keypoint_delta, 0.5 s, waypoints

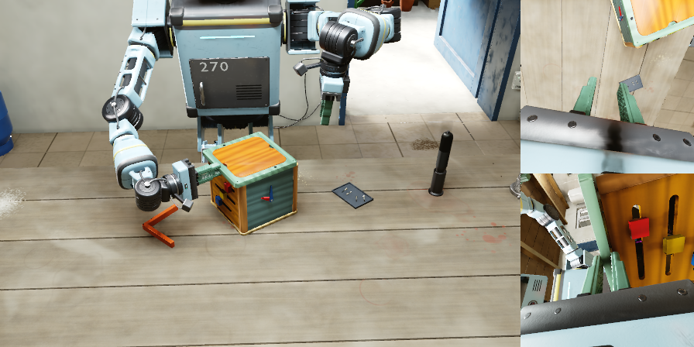R -144 858 1257, 85 -1 53, 1 100 0, 14. L 153 665 1209, -11 99 0, 4 0 100, 33. Base. Camera 1049, -1 57 82, 100 2 0

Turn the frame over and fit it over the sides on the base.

R508500504500514501499486501 L500500500 B500500500
